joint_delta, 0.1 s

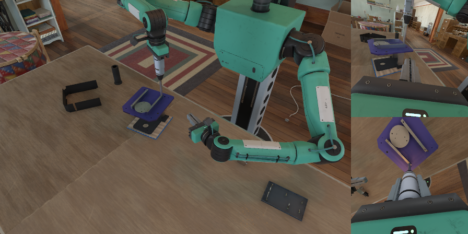R joints 114 50 -96 118 -70 93 88, 478 -206 292, -1 1 -100, -34 -94 0, 36. L joints 53 37 -63 95 143 -60 98, 521 5 168, -33 -94 -8, -94 34 -1, 2. Torso joints 563. Base. Camera 1095 444 883, -52 -48 -70, -66 75 -2

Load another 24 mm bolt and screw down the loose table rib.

R497502498504494496502490 L500500500499500500500498 B500500500
